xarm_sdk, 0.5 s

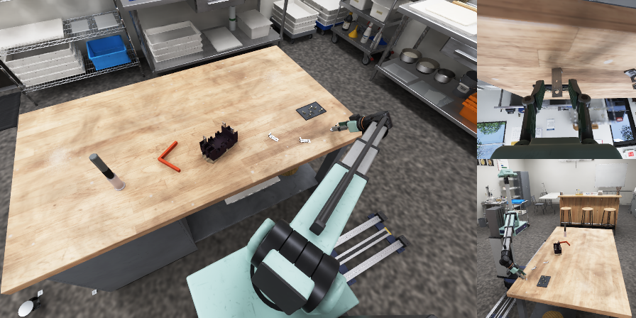R 516 -685 45, 68 12 -73, -17 99 0, 42. Base. Camera 20 138 899, 52 -25 -82, -44 -90 0
arm.set_servo_cartesian([516.4, -684.8, 44.9, 179.8, 43.4, -170.3])
arm.set_gripper_position(370)
base.move(0.0, 0.0, 0.0)

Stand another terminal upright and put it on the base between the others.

arm.set_servo_cartesian([519.2, -681.2, 46.7, 180.0, 31.6, -190.5])
